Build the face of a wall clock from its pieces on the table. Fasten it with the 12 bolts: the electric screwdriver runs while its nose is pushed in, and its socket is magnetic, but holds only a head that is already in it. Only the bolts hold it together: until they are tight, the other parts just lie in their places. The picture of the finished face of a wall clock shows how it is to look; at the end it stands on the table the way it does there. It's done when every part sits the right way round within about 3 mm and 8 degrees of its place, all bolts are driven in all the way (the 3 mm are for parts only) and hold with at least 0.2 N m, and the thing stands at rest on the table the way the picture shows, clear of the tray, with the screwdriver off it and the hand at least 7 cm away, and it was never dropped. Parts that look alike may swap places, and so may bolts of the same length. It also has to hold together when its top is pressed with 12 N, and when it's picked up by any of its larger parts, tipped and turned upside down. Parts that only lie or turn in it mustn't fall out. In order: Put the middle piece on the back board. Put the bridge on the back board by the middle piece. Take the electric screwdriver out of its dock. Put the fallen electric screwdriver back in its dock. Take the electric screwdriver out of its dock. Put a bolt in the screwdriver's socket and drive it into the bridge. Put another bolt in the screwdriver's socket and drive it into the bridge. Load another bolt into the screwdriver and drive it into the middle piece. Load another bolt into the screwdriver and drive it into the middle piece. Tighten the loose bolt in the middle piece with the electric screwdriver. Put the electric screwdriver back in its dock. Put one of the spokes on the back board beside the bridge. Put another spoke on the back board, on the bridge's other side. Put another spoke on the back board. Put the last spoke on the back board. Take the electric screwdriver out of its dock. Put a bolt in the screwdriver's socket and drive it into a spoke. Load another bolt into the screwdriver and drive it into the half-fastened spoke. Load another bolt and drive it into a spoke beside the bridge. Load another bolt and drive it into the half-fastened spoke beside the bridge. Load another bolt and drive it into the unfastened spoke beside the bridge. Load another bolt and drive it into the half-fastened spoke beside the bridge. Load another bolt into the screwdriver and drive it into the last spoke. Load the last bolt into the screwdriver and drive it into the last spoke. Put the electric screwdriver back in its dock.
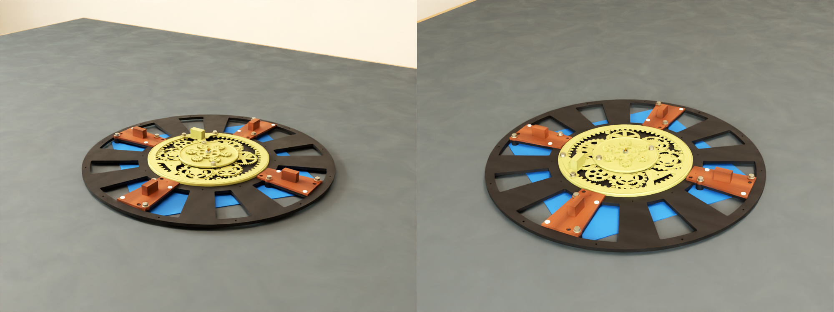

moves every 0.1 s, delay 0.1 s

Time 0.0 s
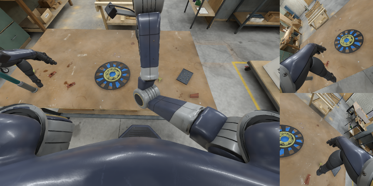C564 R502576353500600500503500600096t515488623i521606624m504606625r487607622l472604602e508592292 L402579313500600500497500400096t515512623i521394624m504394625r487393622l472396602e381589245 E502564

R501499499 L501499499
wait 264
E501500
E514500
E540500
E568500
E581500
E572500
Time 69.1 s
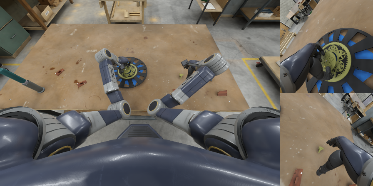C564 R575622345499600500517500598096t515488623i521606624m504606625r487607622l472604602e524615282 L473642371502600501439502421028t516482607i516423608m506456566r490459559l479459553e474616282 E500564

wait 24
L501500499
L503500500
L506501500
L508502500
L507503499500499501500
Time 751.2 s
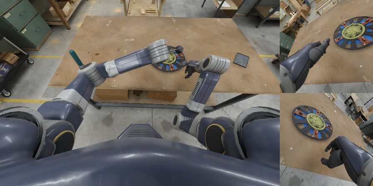C564 R575623344500600500518500598014t515527624i515567625m506544574r490540566l478539559e557627269 L517607350508600505523502403000t564404580i523419605m504416611r486422606l469431591e446585316 E500564

L481453510502500495500
L480453510502500495500
L480453510502500495500
L481454509502500495500e485473505
L481454509502500495500e477461504
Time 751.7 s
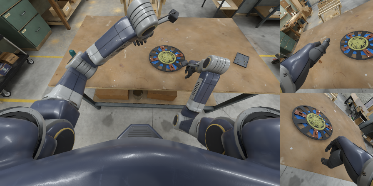C564 R575623344500600500518500598014t515527624i515567625m506544574r490540566l478539559e557627269 L507581356518598508524504403000t564404580i523419605m504416611r486422606l469431591e439575319 E500564

L481453509502500495500e472454501
Re500501501 L479454509502499495500e469453497
L476456509502499494500e471461493
Re501501503 L473457509502500494500
L469460510503500494500e479487492
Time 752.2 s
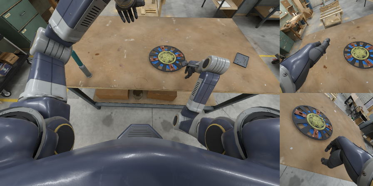C564 R575623344500600500518500598014t515527624i515567625m506544574r490540566l478539559e557627268 L495554363529595512525505403000t564404580i523419605m504416611r486422606l469431591e423551318 E500564

Re500501502 L465465511503500493500
L460469511504499491500
L456476510505499487500e470513486
Re501500501 L452480510507499484500
L450485509507499483500
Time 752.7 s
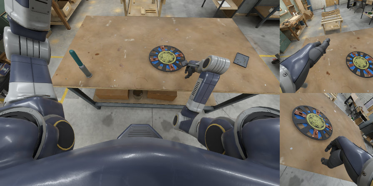C564 R575623344500600500518500598014t515527624i515567625m506544574r490540566l478539559e557627268 L477538369543589518527507404000t564404580i523419605m504416611r486422606l469431591e411552313 E500564

L449490509506499483500e475531481
Re500499501 L450494509506499483500
L450499507507499484500
L450502507507499485500
L450505507506499485500
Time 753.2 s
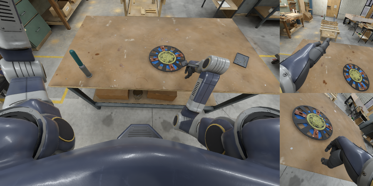C564 R575623344500600500518500598014t515527624i515567625m506544574r490540566l478539559e558627269 L450532375567568529531510405000t564404580i523419605m504416611r486422606l469431591e399568303 E500564

L450510506506499484500
L451515505507499484500
L452519504507499484500
L454524502506499485500
L457528501505500488500
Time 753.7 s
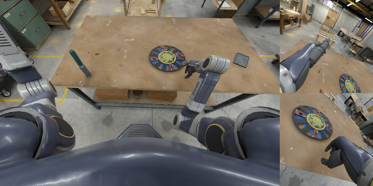C564 R575622344500600500518500598014t515527624i515567625m506544574r490540566l478539559e558627269 L423538379583541537536512407000t564404580i523419605m504416611r486422606l469431591e398587294 E500564

L460531499504500490500
L464534497503499491500
L468538496503499492500
L470540495503500492500
L472542494503500492500
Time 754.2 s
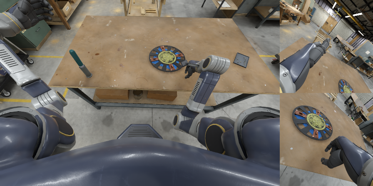C564 R575622344500600500518500598014t515527624i515567625m506544574r490540566l478539559e558627269 L401555379589521540539511408000t564404580i523419605m504416611r486422606l469431591e402599286 E500564

L474543493503499492500
L475543492503499492500
L475543492503500493500
L476544492503500493500
L480544491503500492500e498503494
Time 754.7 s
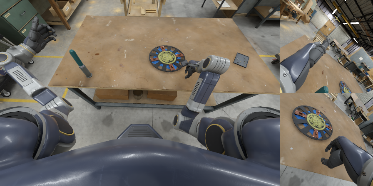C564 R575622344500600500518500598014t515527624i515567625m506544574r490540566l478539559e558627269 L385581375591503541541511409000t564404580i523419605m504416611r486422606l469431591e405607281 E500564

L489539488502500494500
L504529484
L513517484
L513509488500500500500
L508504493
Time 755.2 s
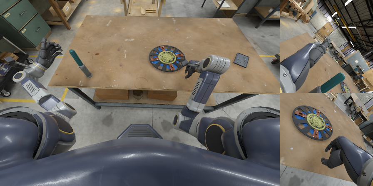C564 R576622344500600500518500598014t515527624i515567625m506544574r490540566l478539559e558627269 L383597369591495542542510410000t564404580i523419605m504416611r486422606l469431591e408612277 E500564

hold
L501500499
hold
hold
hold
hold
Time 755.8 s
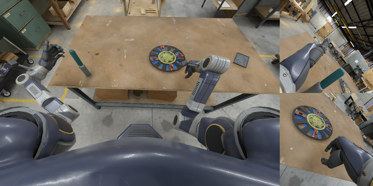C564 R575622344500600500518500598014t515527624i515567625m506544574r490540566l478539559e558627269 L385598367591495542542510410000t564404580i523419605m504416611r486422606l469431591e410614275 E500564

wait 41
L503499499
L508499500
L515498502
L524498505
L531499506
L535499506
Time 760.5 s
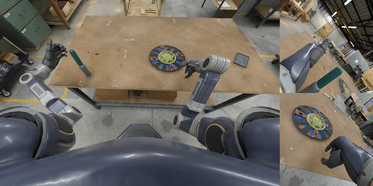C564 R575622344500600500518500598014t515527624i515567625m506544574r490540566l478539559e558627269 L393598369591495542542510410000t564404580i523419605m504416611r486422606l469431591e416618274 E500564

L535498505501499500500
L534498504
L530499500
L523500493
L516501489
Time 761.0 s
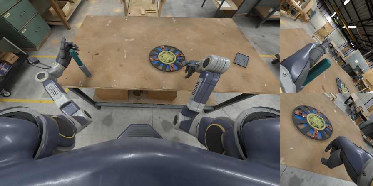C564 R575622344500600500518500598014t515527624i515567625m506544574r490540566l478539559e558627269 L409598371590495542543510410000t564404580i523419605m504416611r486422606l469431591e425623271 E500564

L512500488
L509500490
L506500493
L503500496
hold
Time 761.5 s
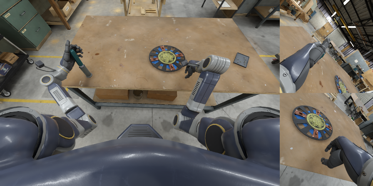C564 R575622345500600500518500598014t515527624i515567625m506544574r490540566l478539559e558627269 L415598367590495542543510410000t564404580i523419605m504416611r486422606l469431591e430626266 E500564

hold
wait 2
Li500501500
Lt500504504i500508497m500506498r500501500
Lt495513513i499529485m500524489r501511496l500506499
Lt484522519i498535469m501538470r502532480l503520490
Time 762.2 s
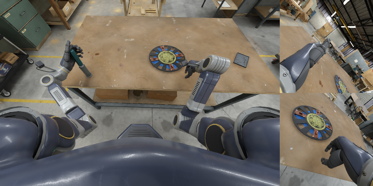C564 R575622344500600500518500598014t515527624i515567625m506544574r490540566l478539559e558627269 L415598366590495542543510410000t563409586i525433600m504427608r487425605l469433591e430626266 E500564

Lt474524517i495525465m501533461r503537462l507528476
Lt478516509i498510478m501517469r502524463l507522471
Lt487509503i500502491m500505486l506511477
Lt496502499i501497493m500501494l504503484
Lt499502500i501496492m500498493r501500493l503501486
